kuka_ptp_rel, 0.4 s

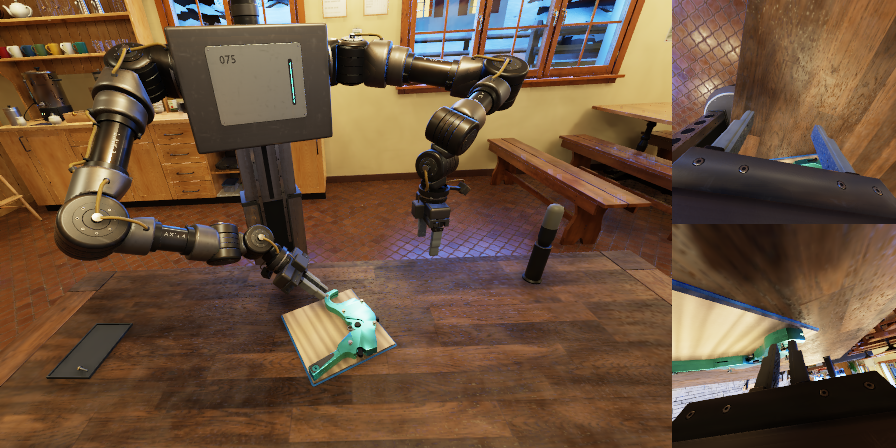R joints 54 18 -123 106 13 -43 66, 362 48 44, 35 64 -68, -87 50 3, 13. L joints 78 53 -103 121 -74 -18 51, 389 335 142, 0 0 -100, 97 -26 0, 80. Torso joints 831. Base. Camera 938 -85 572, -83 26 -49, 33 94 -5

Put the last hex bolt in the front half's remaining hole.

R: PTP_REL {A1 0.87, A2 1.67, A3 0.24, A4 3.56, A5 -0.17, A6 -1.65, A7 -0.60}
R: GRIP(17.1)
L: PTP_REL {A1 0.01, A2 -0.02, A3 0.00, A4 0.05, A5 -0.03, A6 -0.02, A7 0.07}
